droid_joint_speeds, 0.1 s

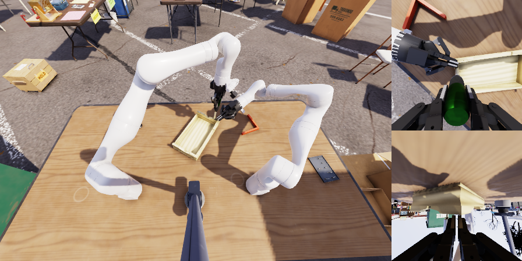R joints -39 83 -61 79 5 73 113, 479 -186 842, -42 82 -40, -89 -46 0, 4. L joints 35 56 -45 42 36 91 67, 483 -150 985, 0 -1 -100, -76 64 0, 32. Camera -90 -2 1573, 54 -2 -84, -3 -100 0

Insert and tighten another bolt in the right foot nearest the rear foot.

[0.00, 0.00, 0.00, 0.00, 0.00, 0.00, 0.00, 0.93, -0.02, 0.00, 0.00, 0.05, 0.00, -0.04, -0.01, 1.00]
